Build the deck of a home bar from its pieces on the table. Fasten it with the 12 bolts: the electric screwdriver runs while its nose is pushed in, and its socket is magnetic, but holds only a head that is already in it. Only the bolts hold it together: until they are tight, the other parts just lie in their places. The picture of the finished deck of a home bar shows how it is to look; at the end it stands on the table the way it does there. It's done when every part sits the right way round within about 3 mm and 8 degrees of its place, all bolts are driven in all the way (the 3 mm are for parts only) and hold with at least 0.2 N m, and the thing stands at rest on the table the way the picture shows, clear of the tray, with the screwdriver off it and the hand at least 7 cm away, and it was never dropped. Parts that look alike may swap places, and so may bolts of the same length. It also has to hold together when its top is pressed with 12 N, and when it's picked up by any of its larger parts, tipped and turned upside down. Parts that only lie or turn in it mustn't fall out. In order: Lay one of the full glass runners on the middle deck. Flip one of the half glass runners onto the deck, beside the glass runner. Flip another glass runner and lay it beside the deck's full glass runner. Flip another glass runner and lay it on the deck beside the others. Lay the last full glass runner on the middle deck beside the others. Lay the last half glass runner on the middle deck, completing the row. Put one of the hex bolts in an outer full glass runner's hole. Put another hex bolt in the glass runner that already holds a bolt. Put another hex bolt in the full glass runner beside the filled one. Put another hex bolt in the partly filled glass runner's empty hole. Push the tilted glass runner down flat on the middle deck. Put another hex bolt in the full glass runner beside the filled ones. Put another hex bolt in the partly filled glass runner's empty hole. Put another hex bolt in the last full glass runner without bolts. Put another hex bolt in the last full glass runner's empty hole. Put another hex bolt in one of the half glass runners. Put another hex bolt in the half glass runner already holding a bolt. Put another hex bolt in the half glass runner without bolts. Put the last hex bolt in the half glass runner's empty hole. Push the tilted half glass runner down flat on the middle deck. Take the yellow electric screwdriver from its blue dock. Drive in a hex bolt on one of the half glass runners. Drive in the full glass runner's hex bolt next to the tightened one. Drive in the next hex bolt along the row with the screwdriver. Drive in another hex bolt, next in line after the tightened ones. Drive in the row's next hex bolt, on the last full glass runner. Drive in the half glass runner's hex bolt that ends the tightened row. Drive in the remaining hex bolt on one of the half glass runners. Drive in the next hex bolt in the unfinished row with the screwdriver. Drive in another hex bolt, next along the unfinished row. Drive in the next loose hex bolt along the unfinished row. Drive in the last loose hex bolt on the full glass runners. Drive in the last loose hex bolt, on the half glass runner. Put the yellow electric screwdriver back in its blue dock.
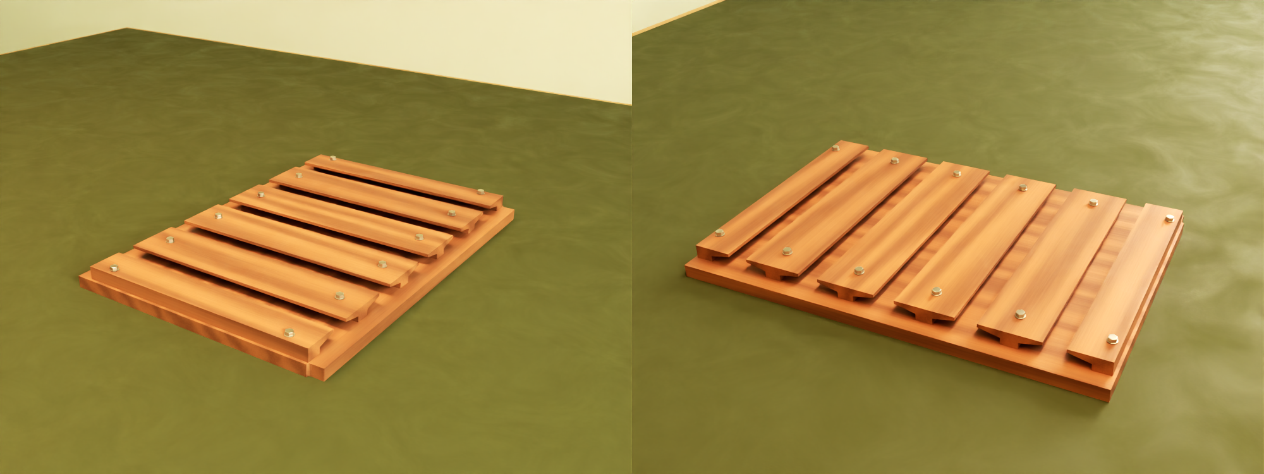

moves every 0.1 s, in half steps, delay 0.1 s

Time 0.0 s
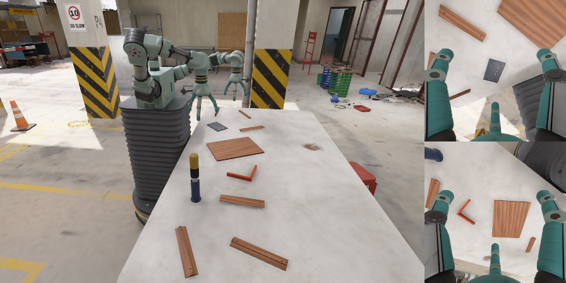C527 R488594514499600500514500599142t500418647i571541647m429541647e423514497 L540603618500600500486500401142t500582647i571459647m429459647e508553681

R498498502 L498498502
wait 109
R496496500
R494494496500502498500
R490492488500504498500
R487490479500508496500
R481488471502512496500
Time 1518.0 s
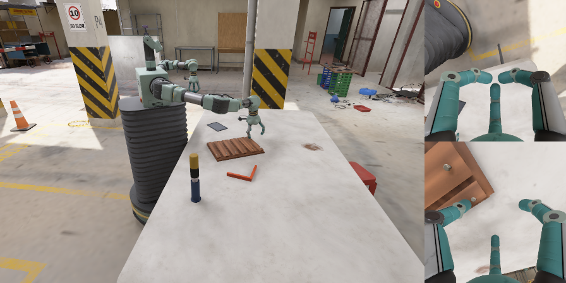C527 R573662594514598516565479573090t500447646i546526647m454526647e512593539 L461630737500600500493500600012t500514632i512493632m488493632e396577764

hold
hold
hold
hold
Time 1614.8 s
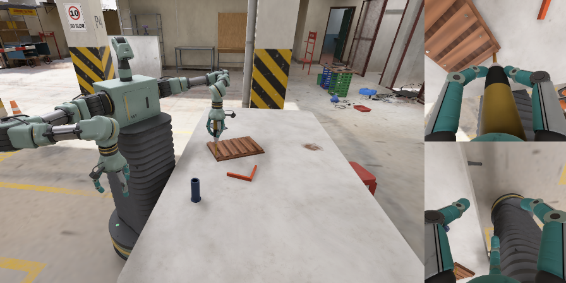C527 R413630414500600501426499568096t500444647i548528647m451528647e344572406 L507631529499600493525494403030t500525646i518489646m480489646e515570603

L500506502
L502506500
L502506500
L502506500502500498500
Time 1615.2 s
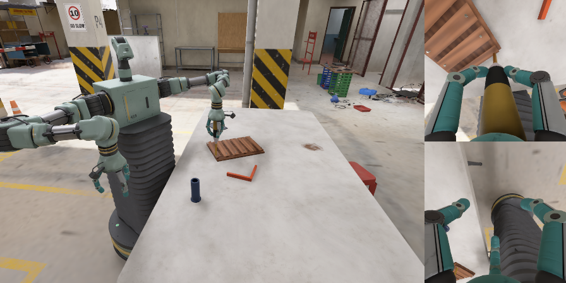C527 R413630414500600501426499568096t500444647i548528647m451528647e344572406 L507632529499600494525494403030t500525646i518489646m480489646e516570603

L502506502
hold
L502506504i463523468
L502506506502498496500
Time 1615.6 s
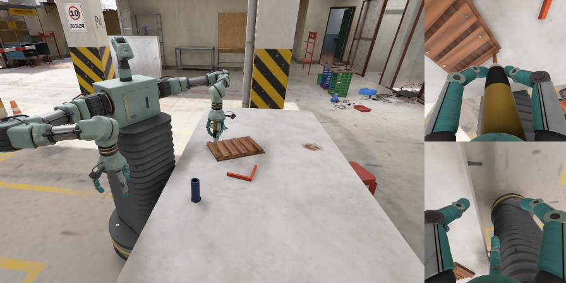C527 R413630414500600501426499568096t500444647i548528647m451528647e344572406 L507632529499600494525495403030t500525646i518489646m480489646e516570602

L502508506
L502508506m539522468
L502510506i464523468m539522467
hold
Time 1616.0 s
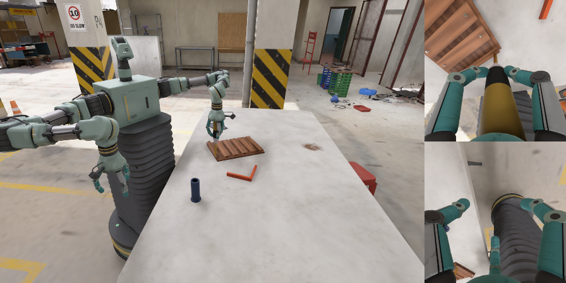C527 R413630414500600501426499568096t500444647i548528647m451528647e344572406 L507633529499600495525495403030t500525646i517489646m479489646e516571602

L504510506
hold
hold
L504510504m539521468
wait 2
Li465524468
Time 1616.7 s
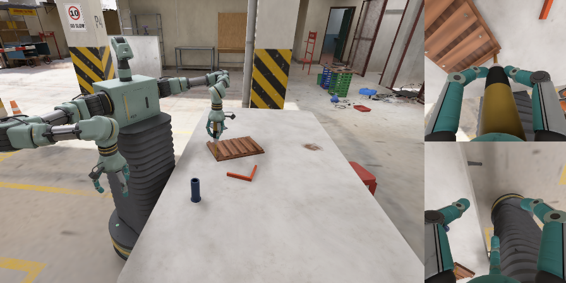C527 R413630414500600501426499568096t500444647i548528647m451528647e344572406 L507633529499600494525495403030t500525646i517489646m479489646e516571602

hold
hold
Lm540521468
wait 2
Lt499468481
L502506506t499468481
L502498506t499468481
L504490506t499468481m540520467
L504484506t499468481
L504478506t499468481
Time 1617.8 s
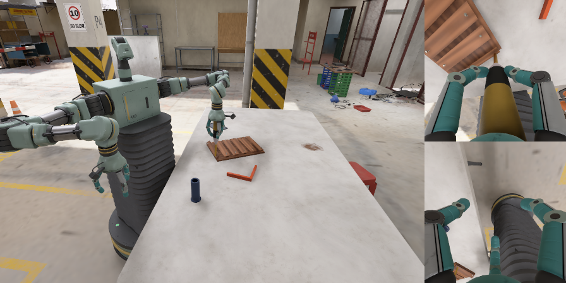C527 R413631414500600501426499568096t500444647i548528647m451528647e344572406 L507632529499600494525495403030t500525646i518490646m480489646e516571602

L502476506t499468481
L496474506t499468481
L484472505t499468482i464524468
L478474505t499468482
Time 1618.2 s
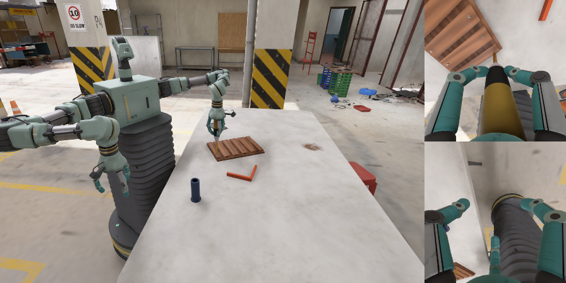C527 R414630414500600501426499568096t500444647i548528647m451528647e344572406 L508630530500600495525495403030t500525646i518490646m480489646e515569603

L480480505t499468482
L488488504t499468482
Lt499468482
Lt499468482m539521468
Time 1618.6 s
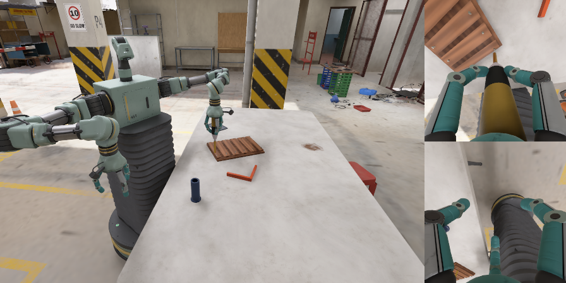C527 R413630414500600501426499568096t500444647i548528647m451528647e343572406 L505628530501600496525495403030t500525646i519490646m481488646e515568603

Lt499468482
Lt499468482
Lt499468481
Lt499468481
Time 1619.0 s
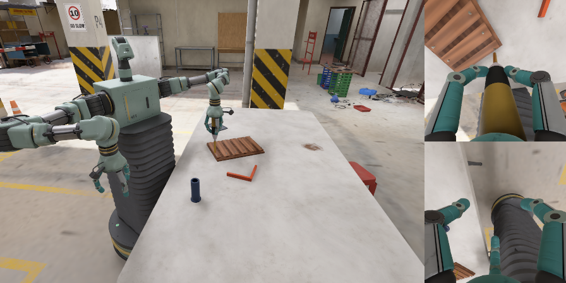C527 R414630414500600501426499568096t500444647i548528647m451528647e343572406 L505628530501600496525496403030t500525646i519490646m481488646e515568603

Lt499468482
L504498504498500500500t499468482
L514504509492500500500t499468482
L520510513488500502500t499468481
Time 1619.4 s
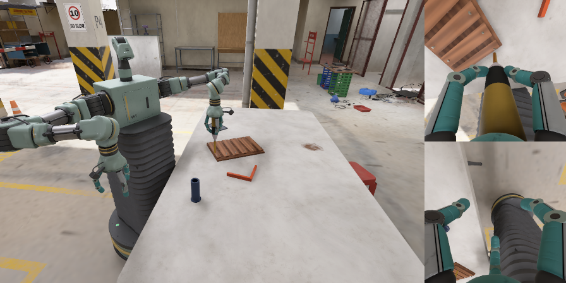C527 R413630414500600501426499568096t500444647i548528647m451528647e343572406 L505628530501600495525495403030t500525646i519490646m481488646e515568603

L517512517486500501500t499468481
L509510516488500502500t499468482m538522468
L504508512t499468482
Lt499468482
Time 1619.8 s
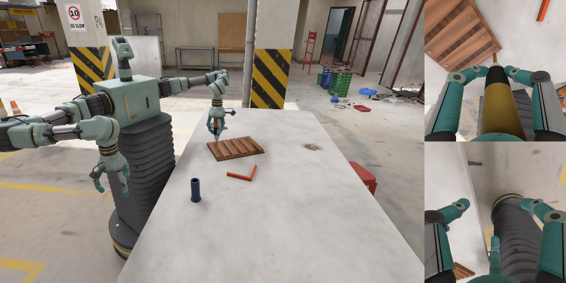C527 R414630414500600501426499568096t500444647i548528647m451528647e343572406 L508630532500599488526489404030t500525646i518490646m480489646e514571609

Lt499468482
Lt499468482
Lt499468482
Lt499468482
L498496502t499468482
Lt499468482
Lt499468481
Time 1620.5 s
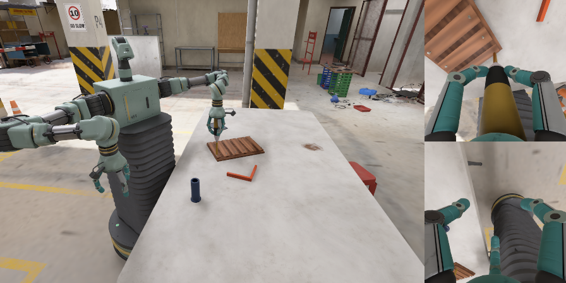C527 R414630414500600501426499568096t500444647i548528647m451528647e343572406 L508631532500599488526488404030t500525646i518490646m480489646e513572610

Lt499468482
L498498500t499468482
L498500502t499468482
L498502502t499468482
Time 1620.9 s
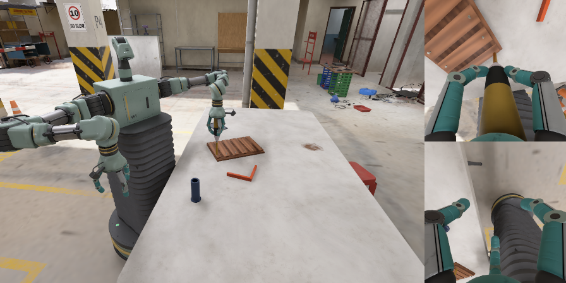C527 R414630414500600501426499568096t500444647i548528647m451528647e343572406 L508631532500599488526488404030t500525646i518490646m480489646e513572610

L498502500t499468482
Lt499468482
L498502496t499468482
Lt499468482
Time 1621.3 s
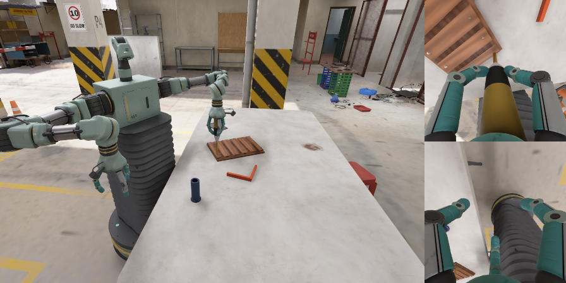C527 R413630414500600501426499568096t500444647i548528647m451528647e344572406 L508631532500599488526488404030t500525646i519490646m480489646e514572610

L498502496t499468482
L498500496t499468482
Lt499468482
L498498498t499468482
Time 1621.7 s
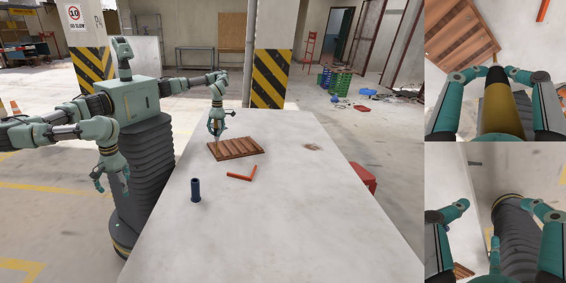C527 R414630414500600501426499568096t500444647i548528647m451528647e344572406 L508631532500599488526488404030t500525646i519490646m481489646e514572609

L498498498500502500500t499468482
L498500496502502500500t499468482
L498502496504500498500t499468482
L498504494506500498500t499468482
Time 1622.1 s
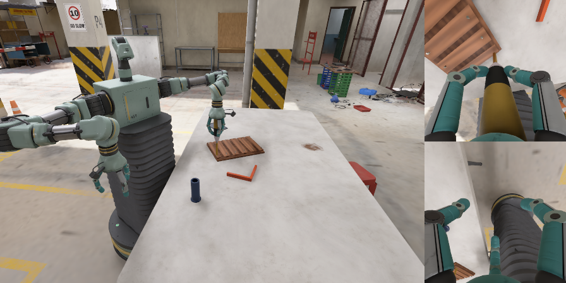C527 R414630414500600501426499568096t500444647i548528647m451528647e344572406 L508631531500599489525489404030t500525646i519490646m481488646e514572608

L496504494506500498500t499468482
L496504492508500498500t499468482
L498504492508500498500t499468482
L498504494508500498500t499468482
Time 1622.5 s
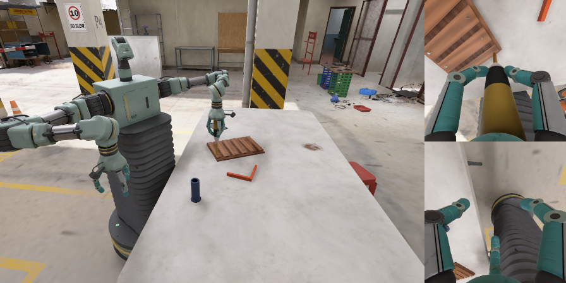C527 R413630414500600501426499568096t500444647i548528647m451528647e344572406 L508632530501600492525492403030t500525646i519490646m480489646e515571605

L500506496t499468482
Lt499468482
L500506500t499468482
L500506502t499468482
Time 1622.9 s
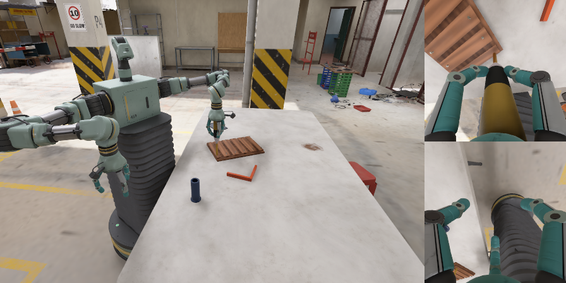C527 R413630414500600501426499568096t500444647i548528647m451528647e344572406 L508632529502600496525496403030t500525646i519490646m481488646e516570601

L500508502t499468482
Lt499468481m538523467
L498508502t499468481
L498508502t499468481
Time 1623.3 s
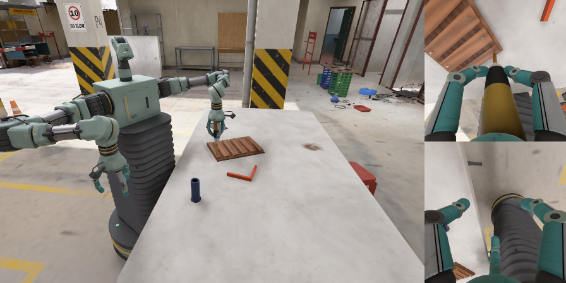C527 R413630414500600501426499568096t500444647i548528647m451528647e344572406 L508633529502600496525496403030t500525646i519490646m481488646e516570601

L498510502t499468482
Lt499468482i463523468
L498512504t499468481
Lt499468481
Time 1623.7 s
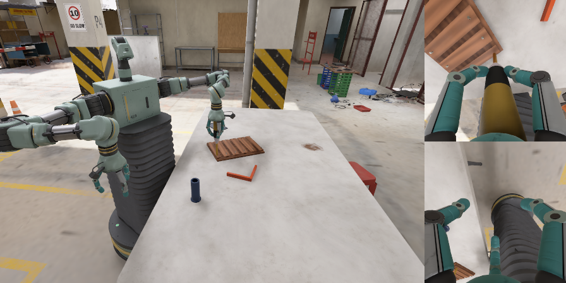C527 R413630414500600501426499568096t500444647i548528647m451528647e344572406 L508633529502600496525496403030t500525646i519490646m481488646e516570601

Lt499468482
L498512504500500502500t499468482
Lt499468481
Lt499468481
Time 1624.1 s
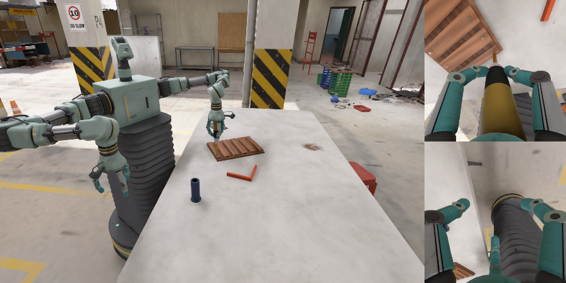C527 R413630414500600501426499568096t500444647i548528647m451528647e344572406 L508633529502600496525496403030t500525646i519490646m481489646e516570601

Lt499468481
Lt499468481
Lt499468481
Lt499468481
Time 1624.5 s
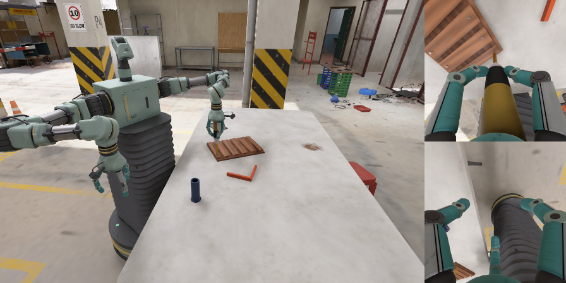C527 R413630414500600501426499568096t500444647i548528647m451528647e344572406 L508633529502600496525496403030t500525646i519490646m481489646e516570601

Lt499468481
L498512502t499468481
L498514502t499468481i464523468
L498518500t499468481
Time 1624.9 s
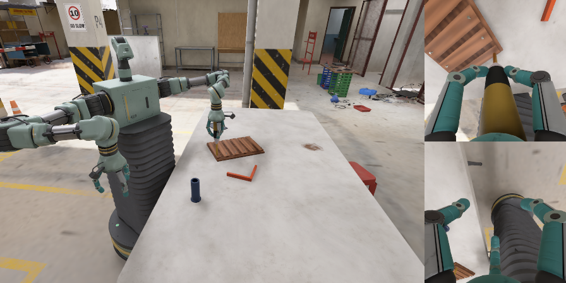C527 R413630414500600501426499568096t500444647i548528647m451528647e344572406 L508633529502600496525496403030t500525646i519490646m481489646e516570601

L498522500t499468482
L498524502t500468481i462522468m538522469
hold
hold
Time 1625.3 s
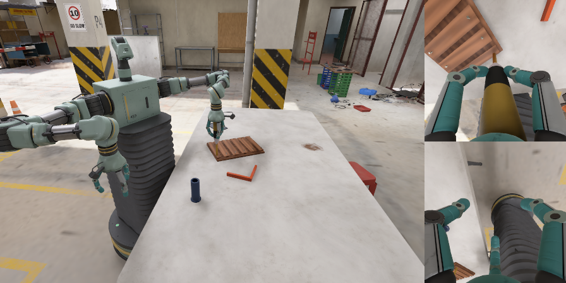C527 R413630414500600501426499568096t500444647i548528647m451528647e344572406 L508633529502600496525496403030t500525646i519490646m481488646e516570601

Li462522468
hold
hold
hold
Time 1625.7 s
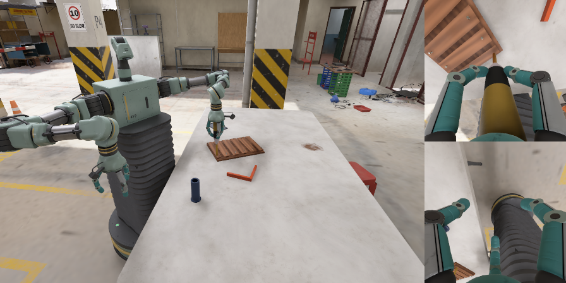C527 R413630414500600501426499568096t500444647i548528647m451528647e344572406 L508633529502600496525496403030t500525646i519489646m481488646e516571600

L500522504
hold
L500522504
hold
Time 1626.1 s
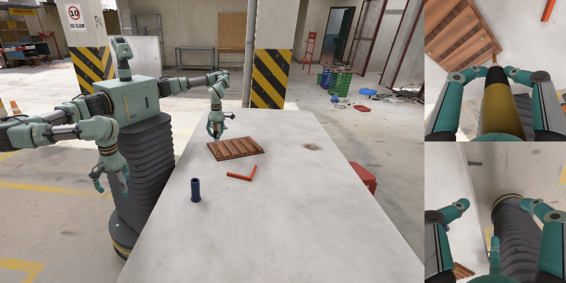C527 R413630414500600501426499568096t500444647i548528647m451528647e344572406 L508634529502600497525496403030t500525646i518489646m481488646e516571600

L500524504
hold
hold
hold
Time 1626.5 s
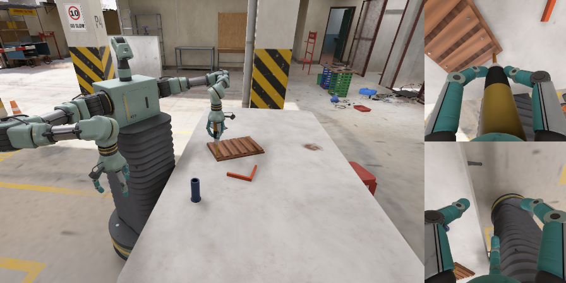C527 R413630414500600501426499568096t500444647i548528647m451528647e344572406 L508634529502600497525496403030t500525646i518489646m481488646e516571600

hold
L498524504
hold
hold
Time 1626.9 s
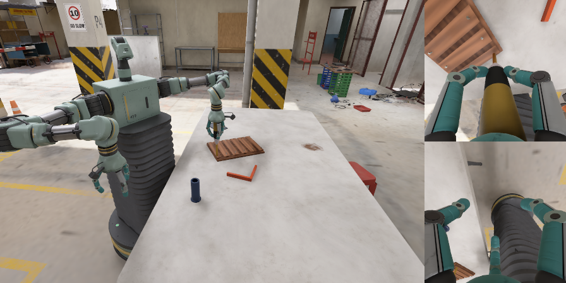C527 R413630414500600501426499568096t500444647i548528647m451528647e344572406 L508634529502600497525496403030t500525646i518489646m481488646e516571600

hold
hold
hold
hold
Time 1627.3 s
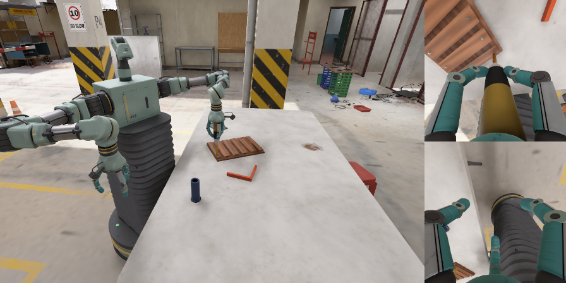C527 R413630414500600501426499568096t500444647i548528647m451528647e344572406 L508634529502600497525496403030t500525646i519489646m481488646e516571600

hold
hold
hold
L498524504
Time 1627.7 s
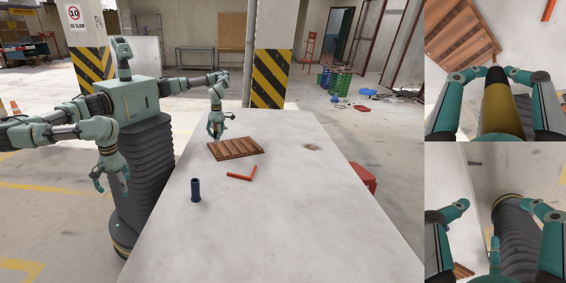C527 R413630414500600501426499568096t500444647i548528647m451528647e344572406 L508634529502600497525496403030t500525646i519489646m481488646e516571600

hold
hold
hold
Lm538522469
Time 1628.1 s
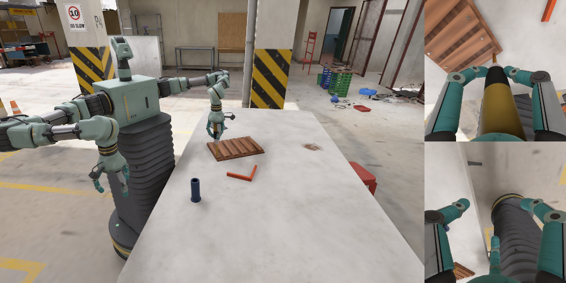C527 R413630414500600501426499568096t500444647i548528647m451528647e344572406 L508634529502600497525496403030t500525646i518488646m480488646e516571600

hold
hold
hold
hold
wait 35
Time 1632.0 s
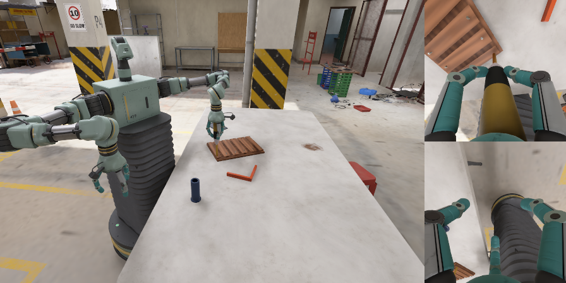C527 R413630414500600501426499568096t500444647i548528647m451528647e344572406 L508634529502600497525496403030t500525646i518489646m481488646e516571600

hold
hold
hold
hold
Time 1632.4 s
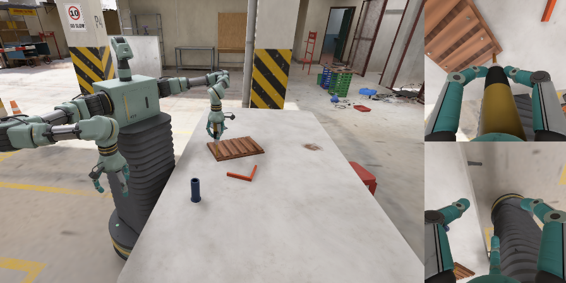C527 R413630414500600501426499568096t500444647i548528647m451528647e344572406 L508634529502600497525496403030t500525646i518489646m481488646e516571600

hold
L500522504
L504514506498500506500
L512504508494500512500
L524502513489500520500
L533500517487500528500
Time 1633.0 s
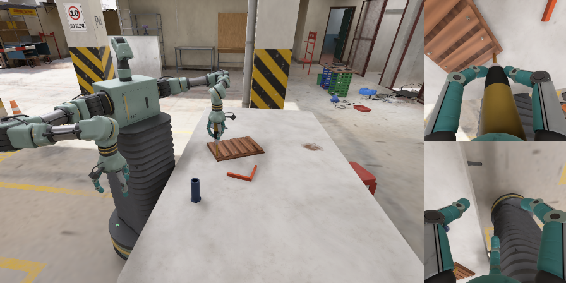C527 R413631414500600501426499568096t500444647i548528647m451528647e344572406 L509634529500600496525496403030t500525646i518489646m481488646e516571601

L541502522483500533500
L547504526480500539500
L549508526480500539500
L547510526480500539500
